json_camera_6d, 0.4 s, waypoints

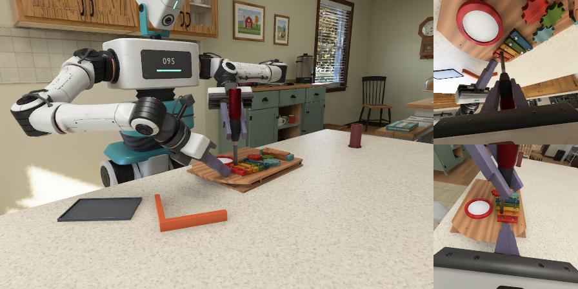R 20 69 717, 61 49 63, 64 17 -75, 0. L 51 -30 727, 9 76 -64, 100 -4 8, 29. Base. Camera 283, -2 -97 -25
{"right": {"position": [0.020, 0.069, 0.717], "rotation": [0.471, -0.857, 0.209, 0.642, 0.171, -0.748], "gripper": 0.000}, "left": {"position": [0.051, -0.030, 0.727], "rotation": [-0.036, 0.643, 0.765, 0.996, -0.044, 0.084], "gripper": 0.029}, "base": [0.000, 0.000, 0.000]}

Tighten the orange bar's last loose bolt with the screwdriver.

{"right": {"position": [0.020, 0.072, 0.717], "rotation": [0.476, -0.854, 0.211, 0.642, 0.174, -0.747], "gripper": 0.004}, "left": {"position": [0.052, -0.025, 0.728], "rotation": [-0.036, 0.645, 0.763, 0.996, -0.042, 0.083], "gripper": 0.000}, "base": [0.000, 0.000, 0.000]}
